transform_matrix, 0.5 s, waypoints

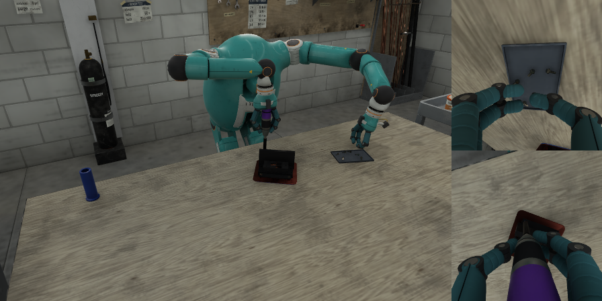R 454 -143 161, -1 3 -100, 21 98 3, 21, tips 0 -20 145, 12 16 146, -12 20 145. L 568 235 51, -20 -17 -97, 89 -43 -11, 7, tips 0 12 130, 12 -12 131, -12 -12 131. Base. Camera 1411 -722 664, -81 35 -47, 41 91 -3
right matrix: -0.978 0.207 -0.014 0.454 0.207 0.978 0.035 -0.143 0.021 0.031 -0.999 0.161; gripper: 0.021; thumb: 0.000 -0.020 0.145; index: 0.012 0.016 0.146; middle: -0.012 0.020 0.145
left matrix: 0.401 0.894 -0.199 0.568 0.885 -0.434 -0.168 0.235 -0.237 -0.109 -0.965 0.051; gripper: 0.007; thumb: 0.000 0.012 0.130; index: 0.012 -0.012 0.131; middle: -0.012 -0.012 0.131
base: 0.000 0.000 0.000

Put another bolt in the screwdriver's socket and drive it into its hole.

right matrix: -0.978 0.208 -0.013 0.453 0.207 0.978 0.035 -0.144 0.020 0.032 -0.999 0.155; gripper: 0.006; thumb: 0.000 0.008 0.132; index: 0.012 -0.003 0.137; middle: -0.012 -0.006 0.132
left matrix: 0.401 0.894 -0.199 0.568 0.885 -0.434 -0.168 0.235 -0.236 -0.109 -0.966 0.051
